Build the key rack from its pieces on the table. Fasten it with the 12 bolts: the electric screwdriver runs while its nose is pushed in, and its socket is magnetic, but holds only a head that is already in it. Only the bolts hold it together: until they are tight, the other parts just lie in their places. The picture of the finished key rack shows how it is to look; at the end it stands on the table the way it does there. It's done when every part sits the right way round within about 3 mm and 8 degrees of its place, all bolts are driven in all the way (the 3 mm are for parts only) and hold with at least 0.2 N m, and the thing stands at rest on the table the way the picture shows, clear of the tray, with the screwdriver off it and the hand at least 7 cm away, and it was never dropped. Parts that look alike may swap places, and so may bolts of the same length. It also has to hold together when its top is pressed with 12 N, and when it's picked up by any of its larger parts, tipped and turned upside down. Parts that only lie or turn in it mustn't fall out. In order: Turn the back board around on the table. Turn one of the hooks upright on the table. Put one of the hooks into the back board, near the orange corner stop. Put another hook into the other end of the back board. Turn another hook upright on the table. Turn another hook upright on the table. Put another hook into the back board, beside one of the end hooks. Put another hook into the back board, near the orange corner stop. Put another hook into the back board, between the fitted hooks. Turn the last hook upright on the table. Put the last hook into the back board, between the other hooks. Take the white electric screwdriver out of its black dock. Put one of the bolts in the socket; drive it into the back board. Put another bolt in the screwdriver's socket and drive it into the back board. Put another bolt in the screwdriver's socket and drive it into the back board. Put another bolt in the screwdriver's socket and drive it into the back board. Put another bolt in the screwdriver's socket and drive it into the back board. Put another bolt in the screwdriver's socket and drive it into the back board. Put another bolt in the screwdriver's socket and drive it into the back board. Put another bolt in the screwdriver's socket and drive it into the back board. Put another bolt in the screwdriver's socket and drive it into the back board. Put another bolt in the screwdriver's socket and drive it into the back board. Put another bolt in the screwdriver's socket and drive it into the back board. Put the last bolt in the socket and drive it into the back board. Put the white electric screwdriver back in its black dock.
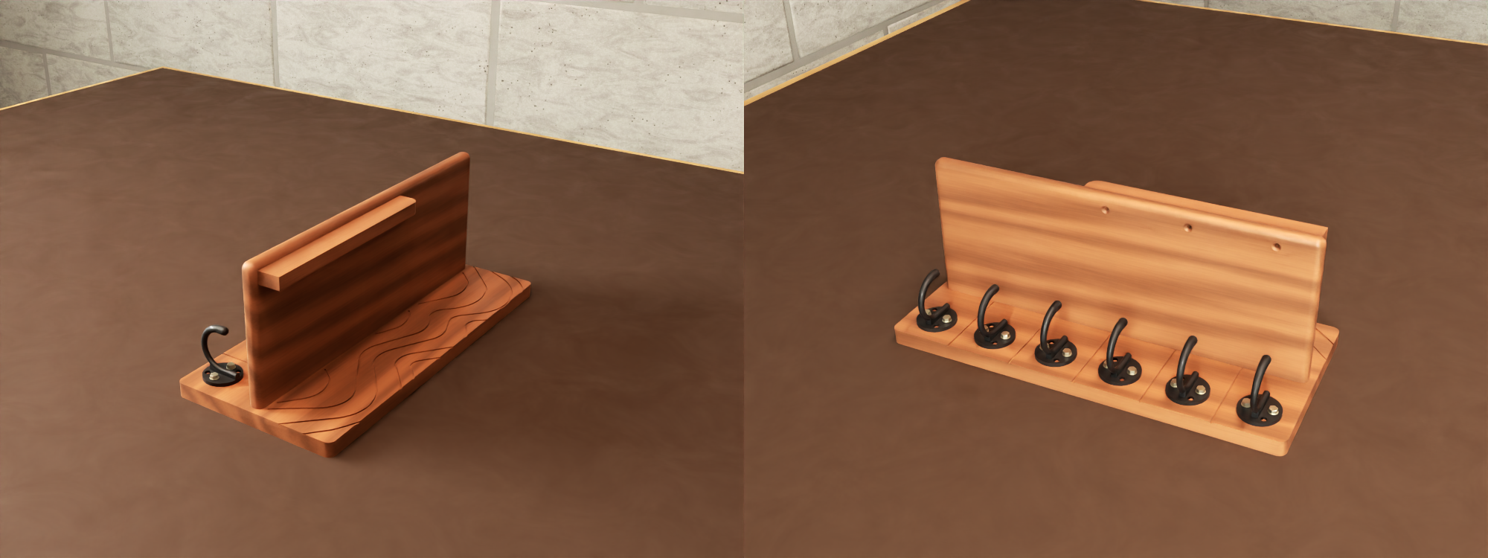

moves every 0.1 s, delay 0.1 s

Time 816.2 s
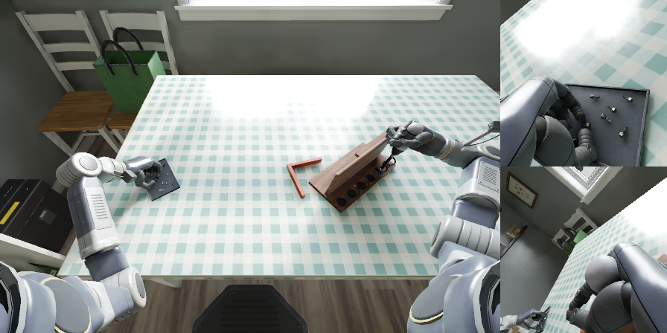C553 R599603356401500485485501599000t516522624i521527614m506542576r490538574l478537573e603601280 L419649348517599497469502405003t517466606i518440608m507457574r490460566l479461560e430629262 E500553

R499502499 Lt500501501
R499503499
R499504499
R499505500
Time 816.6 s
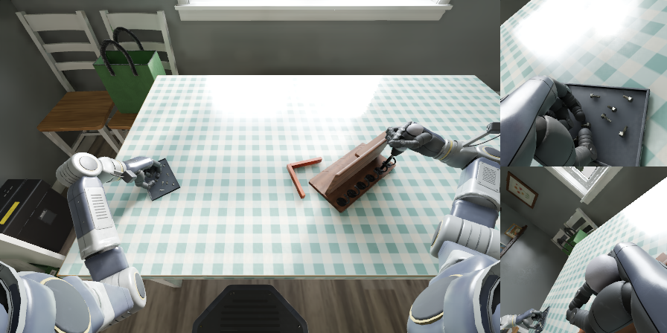C553 R599604356401501485485501599000t516522624i521527614m506542576r490538574l478537573e603601280 L420649349517599497469502405003t518466606i518440608m507457574r490460566l479461560e430629262 E500553

R499506500 L500502499
hold
R500505500
hold
